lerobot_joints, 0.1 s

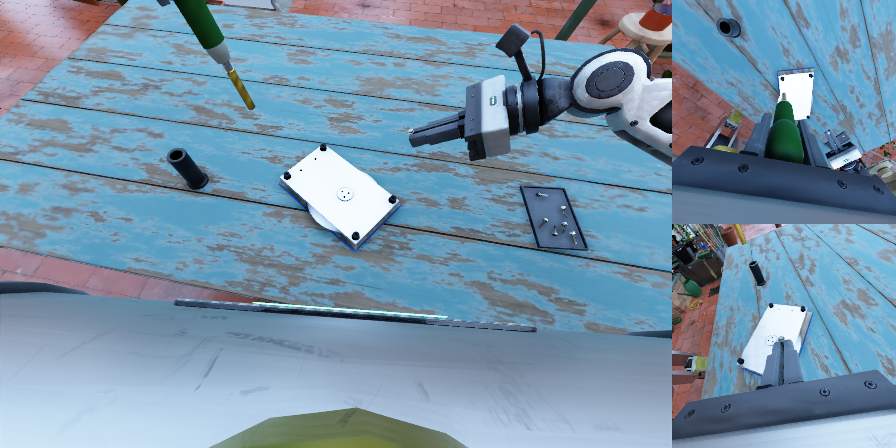R joints 50 62 -60 114 109 -48 136, 417 -109 928, 14 81 -56, 98 -20 -4, 3. L joints 111 48 -84 94 117 -101 -95, 427 192 1112, -4 -23 -97, 54 -82 17, 34. Torso joints 379. Base. Head 4 64. Camera 102 4 1231, 44 3 -90, 7 -100 0
{"right_j1.pos": 50.5, "right_j2.pos": 61.7, "right_j3.pos": -59.7, "right_j4.pos": 114.1, "right_j5.pos": 109.0, "right_j6.pos": -47.8, "right_j7.pos": 135.5, "right_grip.pos": 3, "left_j1.pos": 110.9, "left_j2.pos": 48.5, "left_j3.pos": -84.0, "left_j4.pos": 94.5, "left_j5.pos": 117.0, "left_j6.pos": -101.4, "left_j7.pos": -94.9, "left_grip.pos": 31, "t1.pos": 379.4, "forward.pos": 0.0, "left.pos": 0.0, "turn_left.pos": 0.0, "pan.pos": 4.0, "tilt.pos": 64.1}

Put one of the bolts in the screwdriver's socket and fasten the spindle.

{"right_j1.pos": 48.6, "right_j2.pos": 55.5, "right_j3.pos": -60.9, "right_j4.pos": 113.9, "right_j5.pos": 105.1, "right_j6.pos": -41.6, "right_j7.pos": 135.8, "right_grip.pos": 0, "left_j1.pos": 107.8, "left_j2.pos": 43.2, "left_j3.pos": -82.3, "left_j4.pos": 95.0, "left_j5.pos": 116.7, "left_j6.pos": -96.5, "left_j7.pos": -102.1, "left_grip.pos": 0, "t1.pos": 378.0, "forward.pos": -0.2, "left.pos": 0.0, "turn_left.pos": 0.0, "pan.pos": 4.1, "tilt.pos": 64.0}
